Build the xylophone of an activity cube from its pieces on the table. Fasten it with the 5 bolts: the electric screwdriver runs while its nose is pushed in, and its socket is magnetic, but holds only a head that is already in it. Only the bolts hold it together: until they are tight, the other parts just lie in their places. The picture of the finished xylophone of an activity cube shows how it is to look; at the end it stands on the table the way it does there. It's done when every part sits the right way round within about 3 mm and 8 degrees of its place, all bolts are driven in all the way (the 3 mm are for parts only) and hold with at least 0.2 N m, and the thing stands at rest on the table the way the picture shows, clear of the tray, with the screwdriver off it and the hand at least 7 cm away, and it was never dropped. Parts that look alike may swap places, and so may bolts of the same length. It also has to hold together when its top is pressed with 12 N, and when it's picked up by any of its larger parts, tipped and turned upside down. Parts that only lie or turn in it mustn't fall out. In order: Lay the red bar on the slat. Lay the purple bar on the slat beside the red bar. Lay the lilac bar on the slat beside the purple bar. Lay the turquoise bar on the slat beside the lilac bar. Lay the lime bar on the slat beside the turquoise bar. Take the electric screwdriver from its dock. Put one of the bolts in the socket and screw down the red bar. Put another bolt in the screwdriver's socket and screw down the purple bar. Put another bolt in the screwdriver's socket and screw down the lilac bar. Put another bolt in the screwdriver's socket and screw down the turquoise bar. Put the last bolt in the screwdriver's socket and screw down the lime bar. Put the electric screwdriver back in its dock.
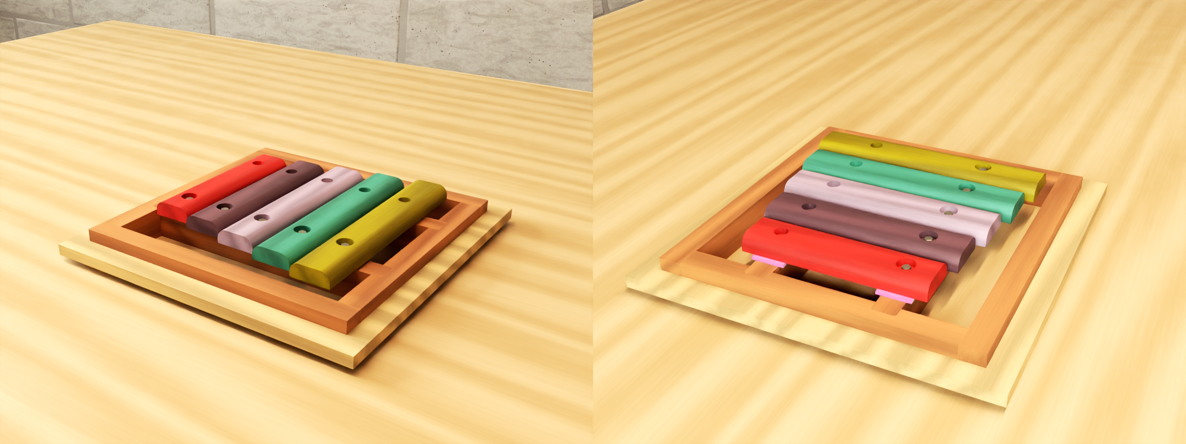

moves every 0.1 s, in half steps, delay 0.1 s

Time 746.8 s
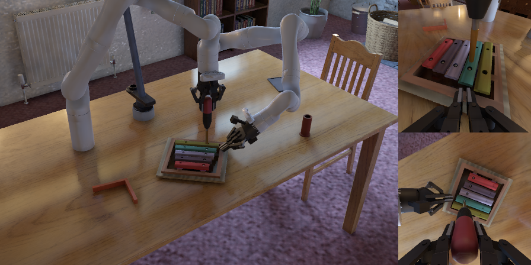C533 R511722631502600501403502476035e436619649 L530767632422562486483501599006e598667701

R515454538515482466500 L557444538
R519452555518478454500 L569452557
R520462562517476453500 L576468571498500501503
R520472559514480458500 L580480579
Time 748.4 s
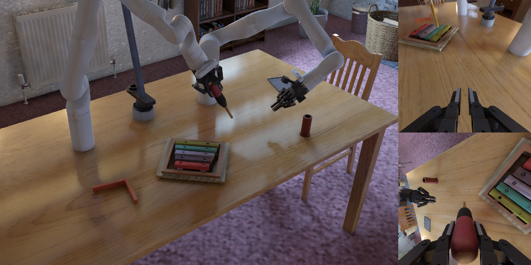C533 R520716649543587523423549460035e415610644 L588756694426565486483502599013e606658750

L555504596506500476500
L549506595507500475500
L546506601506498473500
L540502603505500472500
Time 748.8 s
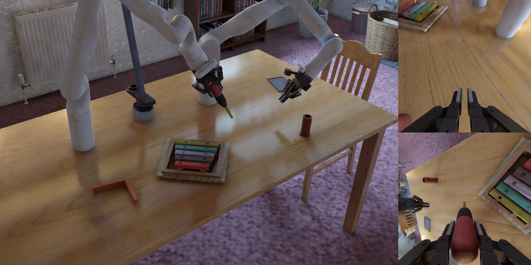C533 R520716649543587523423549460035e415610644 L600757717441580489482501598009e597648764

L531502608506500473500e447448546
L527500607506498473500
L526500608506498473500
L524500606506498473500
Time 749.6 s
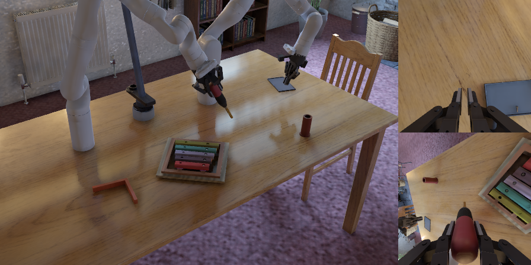C533 R520716649543587523423549460035e415610644 L611758764475597495480500598009e574631784

L523504611504498475500
L523506611504498475500
L522514603504498475500e454500554
L519524595504498478500e459516568
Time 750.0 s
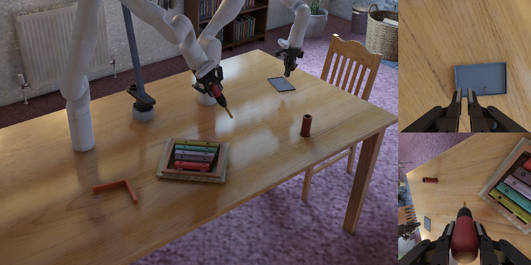C533 R520716649543587523423549460035e415610644 L615760787493600498479501598009e563629794

L515534569502498485500e477526565
L510540542
L506538516502500496500
L501530504
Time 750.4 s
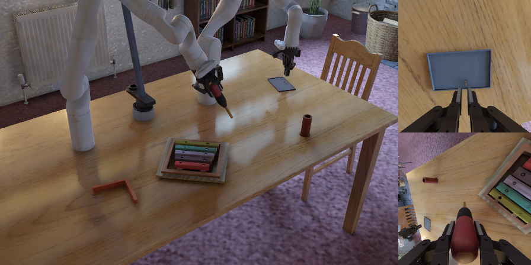C533 R520716649543587523423549460035e415610644 L617768798500600499479501598009e561634804

L500518500
hold
hold
hold
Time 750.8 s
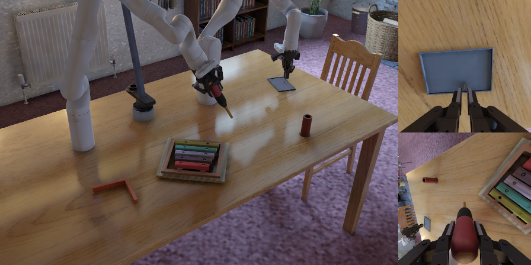C533 R520716649543587523423549460035e415610644 L617770798500600499479501598009e562635804

hold
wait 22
L499506498500498500500
L499514498500492500500
L496520498500490500500
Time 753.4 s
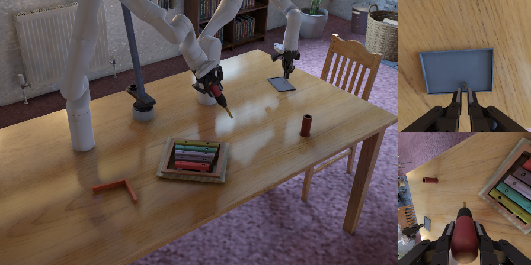C533 R520716649543587523423549460035e415610644 L617771798500600499476501597009e563635804

L497518500500492500500
L496516501500494500500
L498514501
L500512500
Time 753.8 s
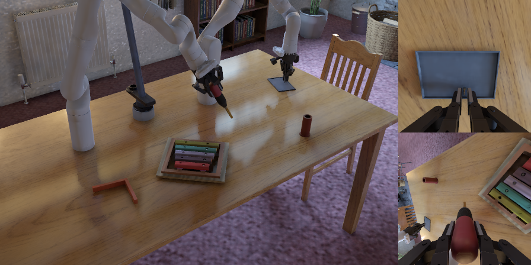C533 R520716649543587523423549460035e415610644 L617775798500600499472501596009e565637804

L500510500
L500506500
L500504500
hold
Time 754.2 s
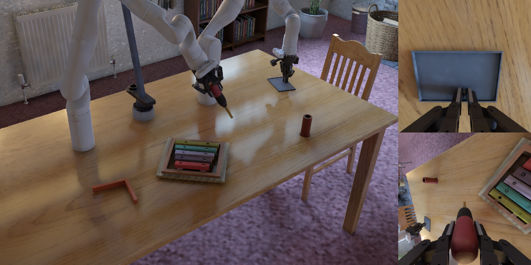C533 R520716649543587523423549460035e415610644 L617776798500600499472501596009e566637804

L500502500
L500502500500500500495
L500502500500500500495
L500502500500500500495
L500502500500500500494
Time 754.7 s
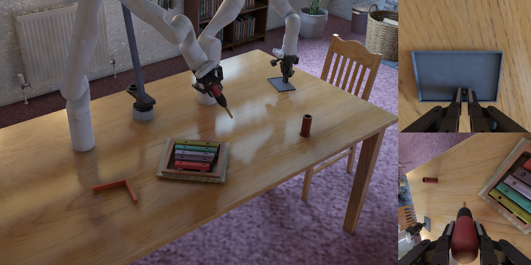C533 R520716649543587523423549460035e415610644 L617777798500600499472501596006e566637804

hold
hold
hold
hold
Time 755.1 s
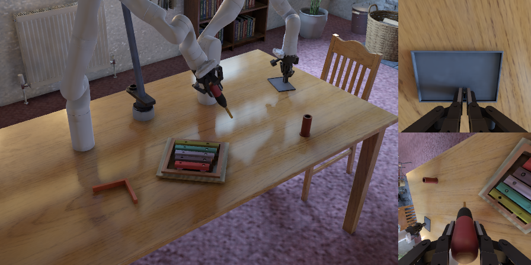C533 R520716649543587523423549460035e415610644 L617777798500600499472501596006e566637804

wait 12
L499500498
L495498497
L490498495
L490498495
L492500497
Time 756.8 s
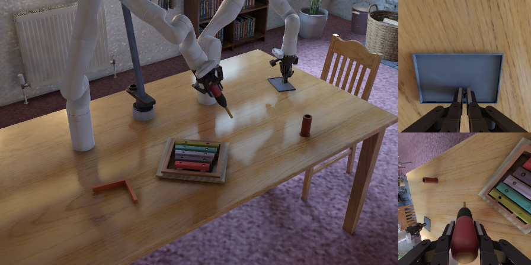C533 R520716649543587523423549460035e415610644 L615776797500600499472501596006e565637804

hold
L497502500500500500514
L499502498500500500506
L499500498
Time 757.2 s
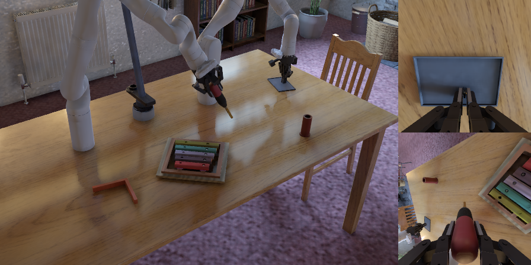C533 R520716649543587523423549460035e415610644 L614777797500600500472500596017e565636803

hold
hold
hold
hold
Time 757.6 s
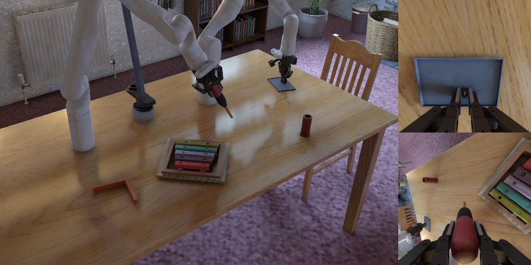C533 R520716649543587523423549460035e415610644 L614777797500600499472501596012e565636803

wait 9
L500494500
L500488500500500500503
L503482503500500500503
L505484503498500501503
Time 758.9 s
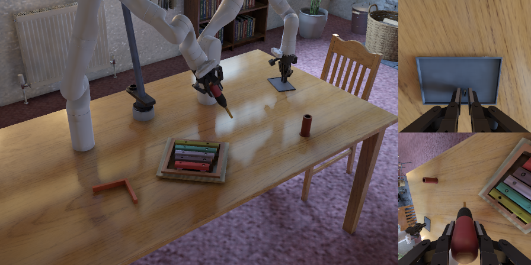C533 R520716649543587523423549460035e415610644 L614775797500600499472501596015e564635803

L510488502500500500496
L511494501
L508498503
L505500503
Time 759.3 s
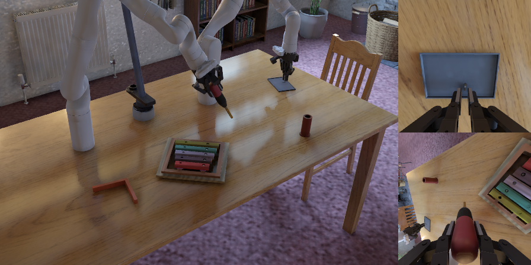C533 R520716649543587523423549460035e415610644 L616773797500600500472501596011e564635803

hold
hold
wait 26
L503506500
L503512500500502500500
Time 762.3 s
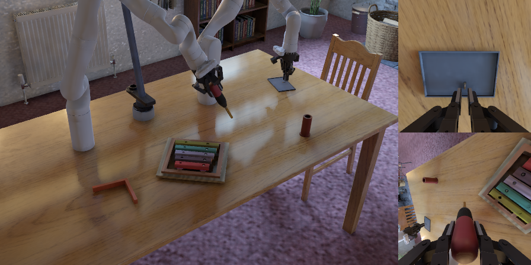C533 R520716649543587523423549460035e415610644 L617773797500600499472501596011e564635803

L502516499
L500514500500502500500
L500512500
L501510502
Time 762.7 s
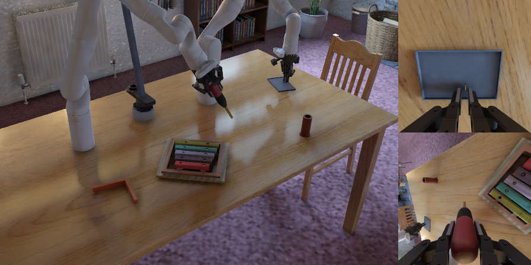C533 R520716649543587523423549460035e415610644 L617776797500600499473501596011e566638804

hold
L500504500
L500504500500500500494
L500504500500500500494
L500504500500500500494
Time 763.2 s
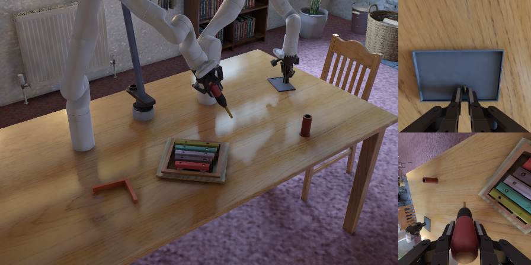C533 R520716649543587523423549460035e415610644 L617777797500600499473501596011e566638804

hold
hold
hold
hold
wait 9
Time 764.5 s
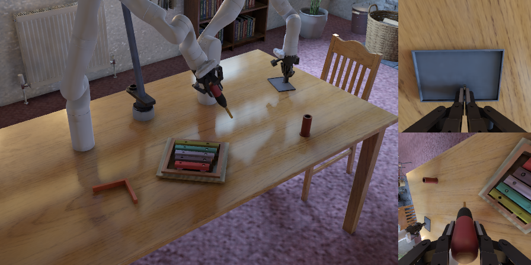C533 R520716649543587523423549460035e415610644 L617777797500600499474501596002e566638804

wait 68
R500498500502502499500 L498500501
L500486500
R500496500503506500500 L500466497
R500496500504508502500 L502438487
R500496500505510503500e501500510 L499426469
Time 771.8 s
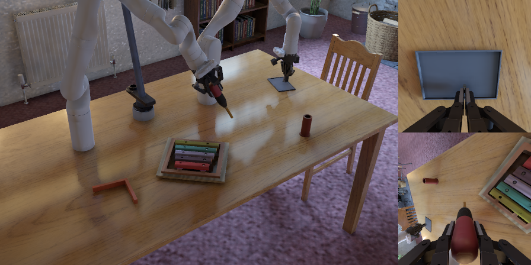C533 R520716649544587523421549463035e415610644 L617772797500600499473501596002e563634802

R500498500504510502500 L497428439
R500498500504508502500 L494444412
L495464395
R500498500503502500500 L494480391
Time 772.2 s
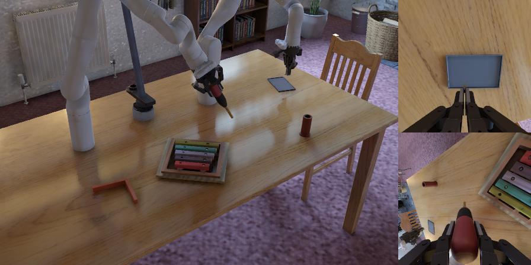C533 R520716649543587523418549469035e415610645 L617759785500600499473501596002e559627794

L493492389
L493498389
L492502388
L489504387
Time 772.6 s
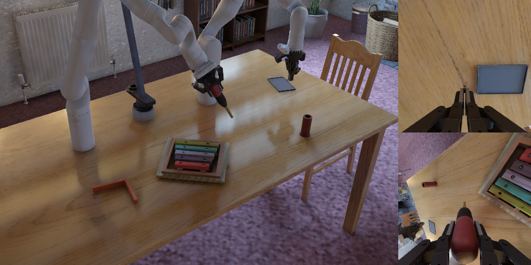C533 R520716649543587524418549470035e415610645 L615757759500600500473500596002e564623779

L483502390498500501500
L476502394495498504500
L467502393491496514500
L458502395489494523500
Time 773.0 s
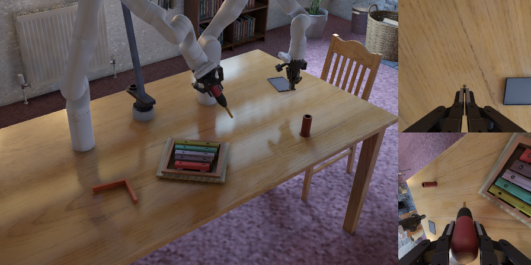C533 R520716649543587523418549470035e415610645 L611757736498600498472501596002e570623769

L450504398487494528500
L443504401485494529500
L435502405484494530500
L429498410485492532500
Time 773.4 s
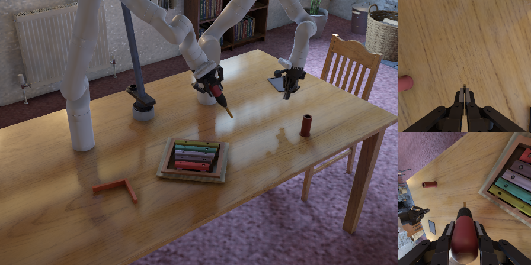C533 R520716649543587524418549470035e415610645 L602758716481598489468504595002e577627766

L423498413485492532500
L420498416487492530500
L417500421487494530500
L417500424487494530500
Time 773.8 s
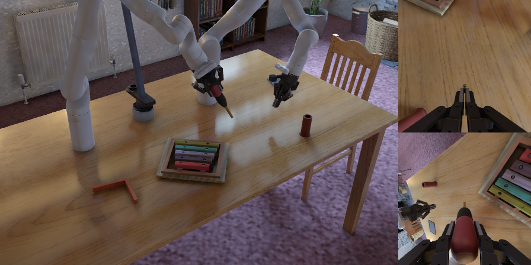C533 R520716649543587524418549470035e415610645 L586757697461590478461505592002e585634763

L418502423487494530500
L417502424488494532500
L413502425488494532500
L412500431490494531500
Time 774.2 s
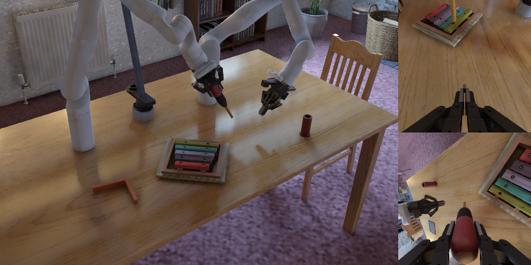C533 R520716649543587524418549470035e415610645 L569757681444577469457504590002e595644760

L415500436488494526500
L427502447492496521500
L440504462
L459504475497498503500
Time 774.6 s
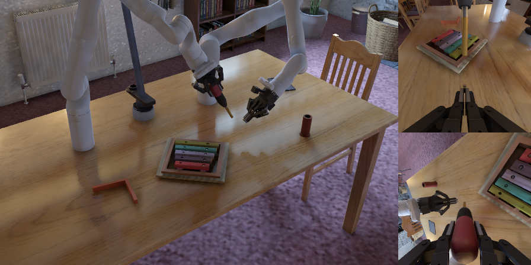C533 R520716649543587524418549470035e415610645 L551757667431562463453501588002e604656755

L471504485
L483502493
L492500497
hold
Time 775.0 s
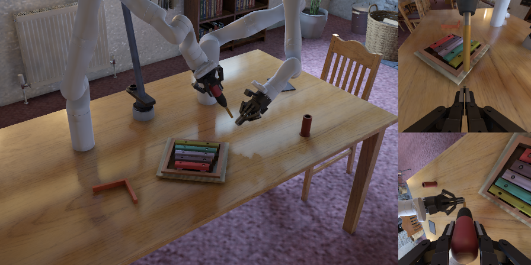C533 R520716649543587524418549470035e415610645 L544758663431561462453501588002e605657751

hold
hold
hold
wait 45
R503506500
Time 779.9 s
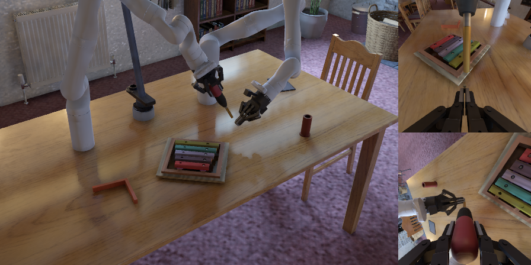C533 R520716649543587524418549470035e415610645 L544758663431561461452502588002e605657751

R508514501
R510518499
R510514499
R508510501
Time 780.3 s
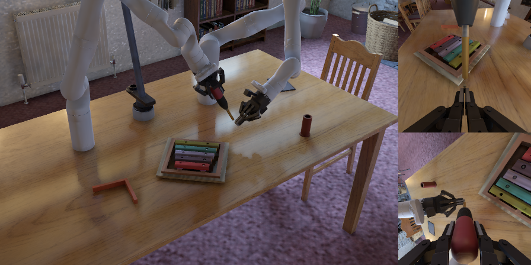C533 R521719649543587524418549470035e418611645 L544758663431561461452502588002e605657751

R507508505
R504506505
R502504506
R501502502
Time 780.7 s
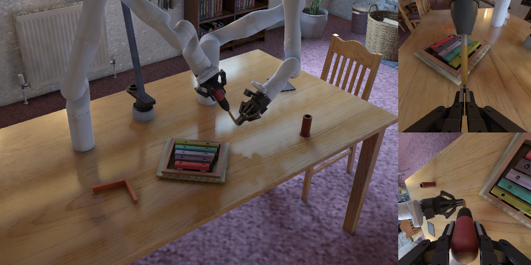C533 R523721650543587524418549470035e420611645 L544758663431561461452502588002e605657751

R501500502
R502500499500504500500
R502500499500502500500
R500500500496492498500
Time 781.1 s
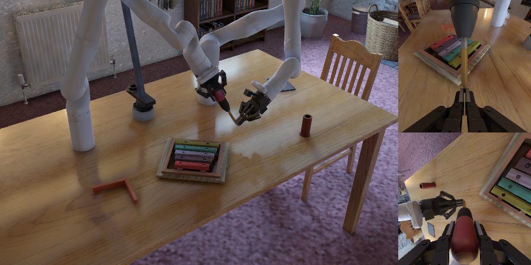C533 R523721650543587523417549472035e420611645 L544758663431561461452502588002e605657751

R500500500493486495500
R500500500500500500500
R500500500510518505500
R500500500514526507500 L500498500
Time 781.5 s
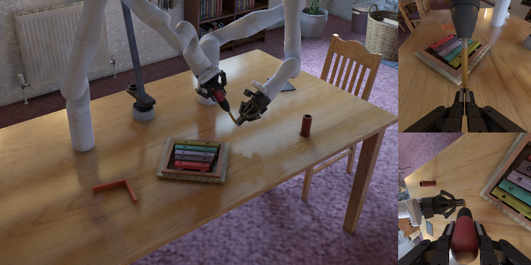C533 R523722650543587523418549470035e420612645 L544758663431561461452502588002e605657751

R500500500510520505500
R500498500500500500500
R501498502492484497500
R501498502492486497500
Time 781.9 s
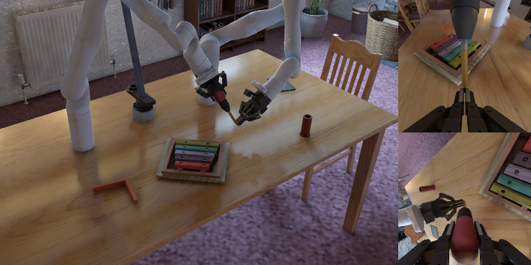C533 R523722650543587523415548477035e421612645 L544758663431561461452502588002e605657751

hold
hold
hold
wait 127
L500500500501500502508
